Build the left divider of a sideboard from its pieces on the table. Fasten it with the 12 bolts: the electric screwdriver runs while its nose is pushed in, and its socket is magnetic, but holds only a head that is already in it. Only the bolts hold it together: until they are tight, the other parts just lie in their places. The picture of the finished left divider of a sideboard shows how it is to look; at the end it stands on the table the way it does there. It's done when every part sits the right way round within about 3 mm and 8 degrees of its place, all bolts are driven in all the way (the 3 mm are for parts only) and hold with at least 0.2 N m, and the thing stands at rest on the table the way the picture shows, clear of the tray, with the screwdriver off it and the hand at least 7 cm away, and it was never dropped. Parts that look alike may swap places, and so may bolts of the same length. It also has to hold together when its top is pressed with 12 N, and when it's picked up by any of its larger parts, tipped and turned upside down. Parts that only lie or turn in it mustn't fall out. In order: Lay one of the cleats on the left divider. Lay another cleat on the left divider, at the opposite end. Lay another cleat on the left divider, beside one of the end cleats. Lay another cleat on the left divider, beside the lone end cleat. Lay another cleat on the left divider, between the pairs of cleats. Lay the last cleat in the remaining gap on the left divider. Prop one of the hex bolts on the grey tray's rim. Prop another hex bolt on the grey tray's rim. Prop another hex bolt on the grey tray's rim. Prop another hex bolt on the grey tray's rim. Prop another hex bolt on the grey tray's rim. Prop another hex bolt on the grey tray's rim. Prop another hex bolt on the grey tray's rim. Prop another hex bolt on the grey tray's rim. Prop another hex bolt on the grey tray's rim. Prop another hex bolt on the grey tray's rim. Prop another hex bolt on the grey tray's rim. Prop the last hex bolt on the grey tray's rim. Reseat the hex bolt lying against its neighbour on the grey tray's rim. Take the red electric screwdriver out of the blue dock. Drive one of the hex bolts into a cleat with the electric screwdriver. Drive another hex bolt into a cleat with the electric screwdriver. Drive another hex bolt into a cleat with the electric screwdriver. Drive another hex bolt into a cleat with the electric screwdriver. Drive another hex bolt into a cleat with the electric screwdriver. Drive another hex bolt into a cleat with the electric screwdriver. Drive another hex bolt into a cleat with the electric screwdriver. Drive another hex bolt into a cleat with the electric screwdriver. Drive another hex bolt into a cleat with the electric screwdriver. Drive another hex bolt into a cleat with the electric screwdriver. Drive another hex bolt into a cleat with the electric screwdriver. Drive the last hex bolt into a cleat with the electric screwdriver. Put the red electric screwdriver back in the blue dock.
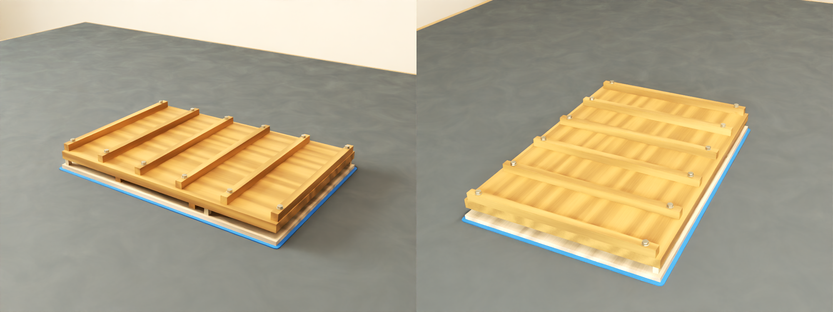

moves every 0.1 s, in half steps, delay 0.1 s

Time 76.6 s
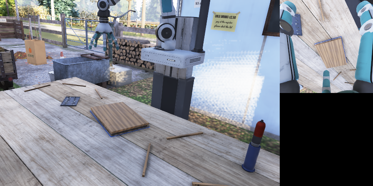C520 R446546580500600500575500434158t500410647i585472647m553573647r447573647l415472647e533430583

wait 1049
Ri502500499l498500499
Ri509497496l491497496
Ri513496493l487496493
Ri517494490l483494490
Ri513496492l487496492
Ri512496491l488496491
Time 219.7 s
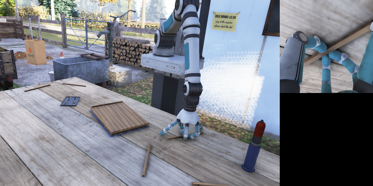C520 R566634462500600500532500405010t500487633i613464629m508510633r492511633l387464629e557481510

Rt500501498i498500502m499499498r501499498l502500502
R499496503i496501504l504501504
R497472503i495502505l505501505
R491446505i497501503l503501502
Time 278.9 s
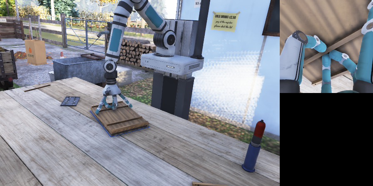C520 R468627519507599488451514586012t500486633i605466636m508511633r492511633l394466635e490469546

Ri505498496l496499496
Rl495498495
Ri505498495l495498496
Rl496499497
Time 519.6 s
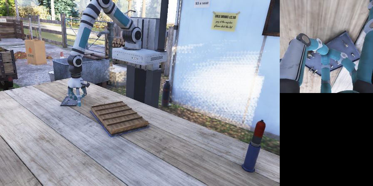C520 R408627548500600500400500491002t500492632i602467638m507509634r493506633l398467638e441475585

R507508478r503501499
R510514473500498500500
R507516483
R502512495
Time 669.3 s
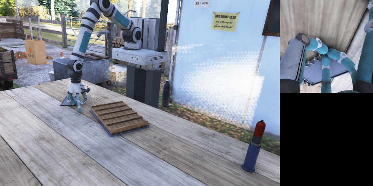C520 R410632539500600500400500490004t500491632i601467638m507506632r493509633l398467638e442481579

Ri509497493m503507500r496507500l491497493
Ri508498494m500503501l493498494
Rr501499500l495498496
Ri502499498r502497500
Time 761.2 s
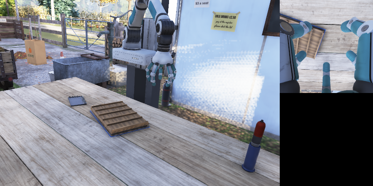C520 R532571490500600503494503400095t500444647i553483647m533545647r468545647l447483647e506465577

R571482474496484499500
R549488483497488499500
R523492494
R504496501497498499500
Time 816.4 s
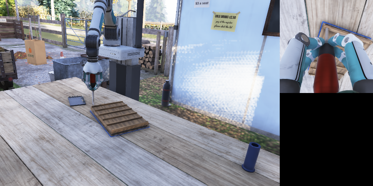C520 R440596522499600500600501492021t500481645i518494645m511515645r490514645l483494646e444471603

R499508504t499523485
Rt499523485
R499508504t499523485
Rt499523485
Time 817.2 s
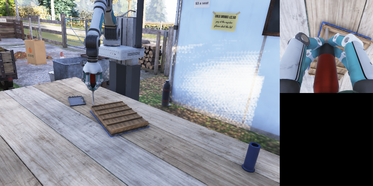C520 R440596522499600500600501492021t500481645i518494645m511515645r490514645l483494646e444472603

Rt499523485
Rt499523485m482479482
R499510504t499523485
Rt499523485i469511475
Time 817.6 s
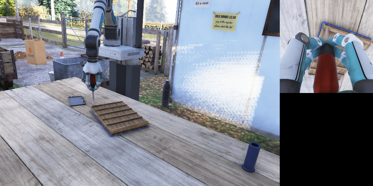C520 R440596522499600500600501492021t500481645i518494645m511515645r490514645l483494646e444472603

R499510504t499523485
R499512504t499523485
hold
hold
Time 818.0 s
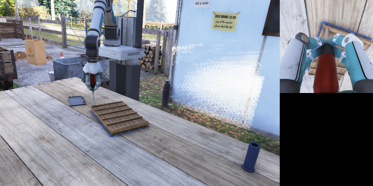C520 R440596522499600500600501492021t500481645i518494645m511515645r490514645l483494646e444472603

R499512504
hold
hold
hold
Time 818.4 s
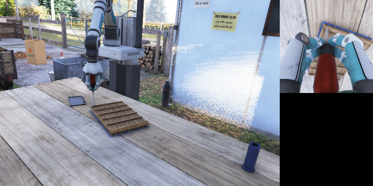C520 R440596522499600500600501492021t500481645i518494645m511515645r490514645l483494646e444472603

hold
Rm483478482
hold
hold
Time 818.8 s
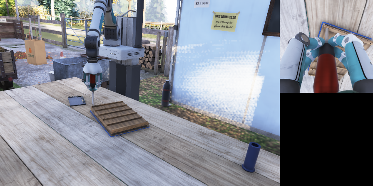C520 R440597522499600500600501492021t500481645i518494645m511515645r490514645l483494646e444472603

hold
hold
hold
Rt499523485
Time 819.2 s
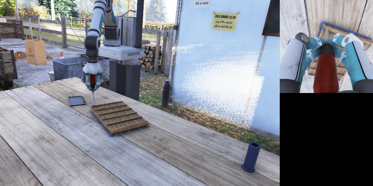C520 R440597522499600500600501492021t500481645i518494645m511515645r490514645l483494646e444472603

Rt499523485
Rt499523485i469514475m479480481r516472476l530503479
Ri469515475m477481481r514471476l530502480
Rm480479481r516473476l530504479
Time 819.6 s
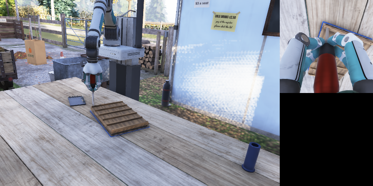C520 R440597522499600499600501493021t500481645i519493645m513514645r491515645l483496646e444472603

Rl530506479
R499508504r518473476
R499492504
R500474506
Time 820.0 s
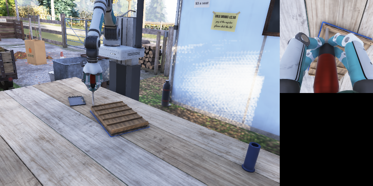C520 R440597522499600499600501492021t500481645i519494645m511515645r490514645l483494646e444472603

R498464507
R498456505
R499470504
Rm482478481
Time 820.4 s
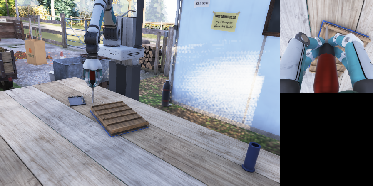C520 R439591522499600499600501492021t500481645i519494645m511515646r490514645l483494646e444468606

R501496502
hold
R499496503
hold
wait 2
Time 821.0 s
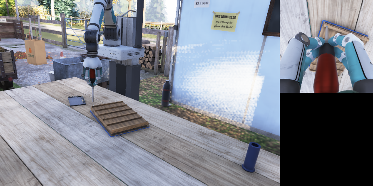C520 R439589522499600500600501492021t500481645i519494645m511515646r490514645l483494646e444468606

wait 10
Rm483477481
hold
hold
hold
hold
hold
hold
hold
hold
Rl530507478
hold
Ri469513475
hold
hold
hold
hold
hold
hold
Rr519474475
hold
hold
hold
hold
hold
hold
R502496506501500502500
R513490514503502516500
R525488525507504532500
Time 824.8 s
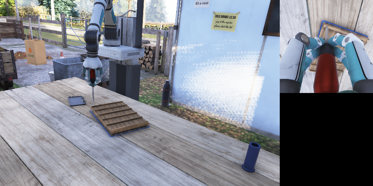C520 R440589523497600500600503492021t500481645i519494645m511515646r490514645l483494646e444468606

R538496538507502546500
R543510545506502555500
R545518552501498559500
R542526562495494559500
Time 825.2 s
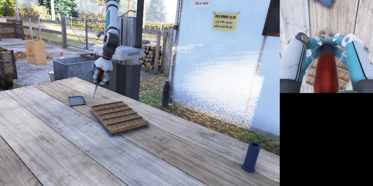C520 R446589530468595505594533491021t500481645i519494645m511515646r490514645l483494646e455468607

R539532571489486561500
R532540580487480560500
R520546590484472558500i469513476
R508552597483464555500
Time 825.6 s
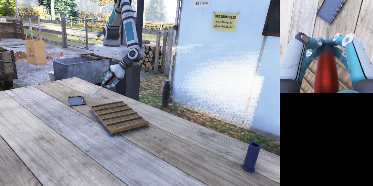C520 R453598546426567491567574496021t500481645i519494645m511515646r490514645l483494646e473472608

R499562591487462542500
R492570577494466532500
R494568551496476520500
R498560526498486511500t500523486
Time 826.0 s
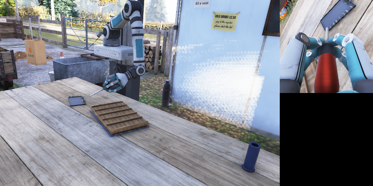C520 R453609562416543467544590503021t500481645i519494645m511515645r490514645l484494646e489485607

R499534511500494506500
hold
Rr519474476
Rl529507479
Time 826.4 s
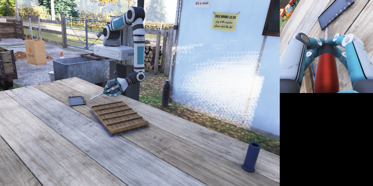C520 R453618565416537461538592505021t500481646i519494645m511515646r490514645l484494646e495494605

R498498501t501522486i470512477m484477481r518474477l529507480
Rr518475477l528507480
Rm484477482
hold
hold
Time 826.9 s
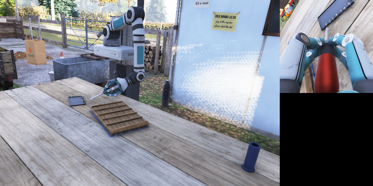C520 R453618565416538461539592505021t500481645i519494645m511515646r490514645l484495646e494494605

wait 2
Rt501521486
Rt501521486
hold
Rt501522486i470513477m484477481
Rt501522486
Rt501522486
Rt501522486
Rt501522486
Rt501522486
Rt501522486
Rt501522486
Rt501522486
Rt501522486
Rt501522486
Rt501522486m485476481
Rt501522486
Rt501522486
Rt501522486
Rt501522486
R489498498t501522486
R477500493t501522486
R476502491t501522486
R482500491t501522486
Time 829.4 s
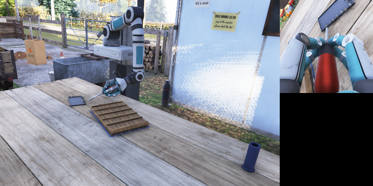C520 R450618564416538461539592505021t500481645i519494645m511515646r490514645l484495646e493494604

R489498493t501522486
R493498498t501522486
R496500499t501522486
R496498499t501522486
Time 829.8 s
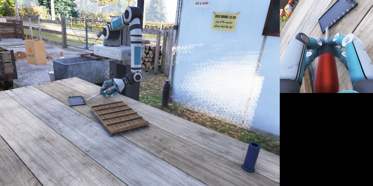C520 R448618562416538461539592506021t500481645i519494645m511515646r490514645l484495646e491494602

Rt501522486
Rt501522486m484476481
Rt501522486
Rt501522486
Rt501522486
Rt501522486
Rt501522486
Rt501522486
Rt501522486
Rt501522486
Rt501522486
R499500503t501522486
R496500501t501522486
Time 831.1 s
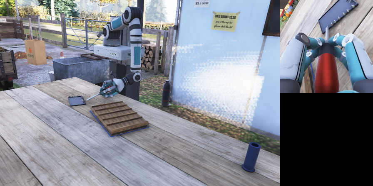C520 R447618562416538461539592506021t500481645i519494645m511515646r490514645l484495646e490494602

R496500499t501522486
R496502499t501522486
R496502499t501522486
R494502500t501522486l528506481
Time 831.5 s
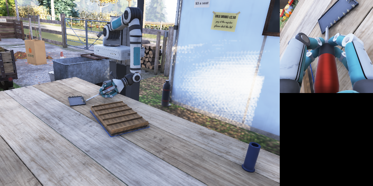C520 R446619562416538461539592505021t500481645i519494645m511515646r490514645l484495646e490495601

R494502500t501522486m484476480
R496502499t501522486
R496502499t501522486
R496502499t501522486
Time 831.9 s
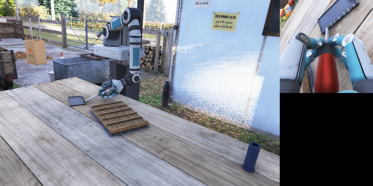C520 R445620561416538461539592506021t500481645i519494645m511515645r490514645l484494646e489496600

R496502499t501522486
R494502500t501522486
Rt501522486l527507481
Rt501522486
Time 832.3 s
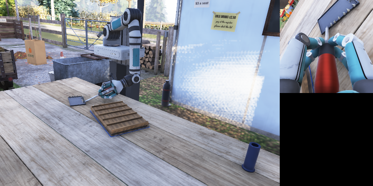C520 R445620561416537461538592505021t500481645i519494645m511515645r490514645l484494646e489497600

Rt501522486i470513476
Rt501522486
Rt501522486
Rt501522486
Rt501522486
Rt501522486
Rt501522486
Rt501522486
Rt501522486
Rt501522486
R494502500t501522486
R491502499t502522486m484475480
R491502499t502522486
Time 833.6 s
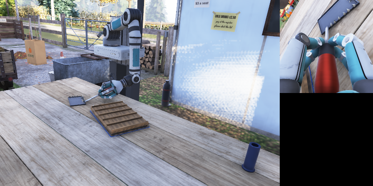C520 R445621561416537461538592505021t500481645i519494645m511515645r490514645l483494646e489497600

R491504499t502522486i470513477
R491504499t502522486
Rt502522486
R493502498t502522486
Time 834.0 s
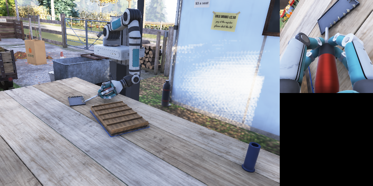C520 R444621561415536461537593505021t500481645i519494645m511515645r490514645l484494646e489498599

R493500498t502522486
R496498499t502522486
R499496503t502522486
R501494504t502522486
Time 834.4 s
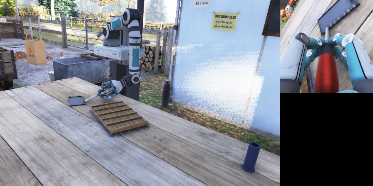C520 R444621561415536461537593505021t500481645i519494645m511515645r490514645l484494646e489497600

R503488501t502522486
R505480502t502522486
R506474504t502522486
R506472506t502522486
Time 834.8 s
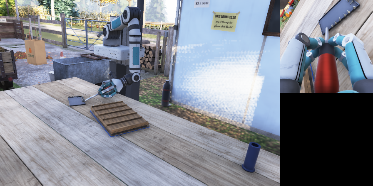C520 R445618561416537461538592506021t500481645i519494645m511515645r490514645l484495646e489495601

R506470504t502522486
R503478503t502522486
Rt502522486
Rt502522486
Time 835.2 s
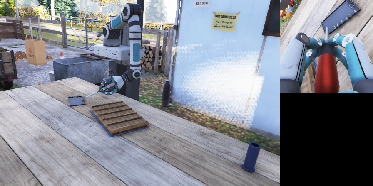C520 R446613562416538461539592506021t500481645i519494645m511515645r490514645l484495646e488490603

Rt502522486
Rt502522486
Rt502522486
Rt502522486
Rt502522486
Rt502522486
Rt502522486r518475478l527506482
Rt502522486
Rt502522486
Rt502522486i471513477
Rt502522486
Rt502522486m484475479
Rt502522486l526506482
Rt502522486
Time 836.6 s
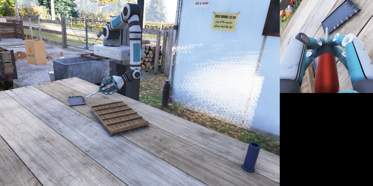C520 R446613562416538461539592506021t500481645i519494645m511515645r490514645l484494646e488490603

Rt502522486i470514477
Rt502522486
Rt502522486
R501486496499504496500t502522486i470513477
R507456478501514489500t502522486
R515434457502524482500t502522486
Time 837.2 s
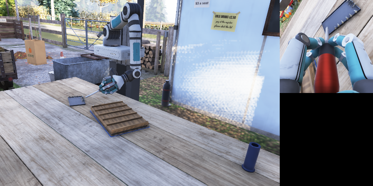C520 R446612561416538462540592505021t500481645i519494645m511515645r490514645l484494646e488489603

R518436435504532473500t502522486
R517448418505536465500t502522486
R513452409507536458500t502522486
R507454409507532451500t502522486
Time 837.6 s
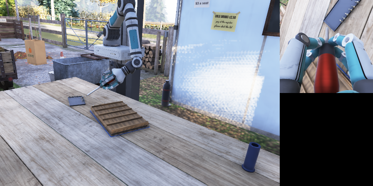C520 R450600548419555482557582496021t500481645i519494645m511515645r490514645l484494646e479478606

R499452410507528445500t502522486
R489452413507522440500t502522486
R483456419504514437500t502522486
R477464427500506437500t502522486m484475479
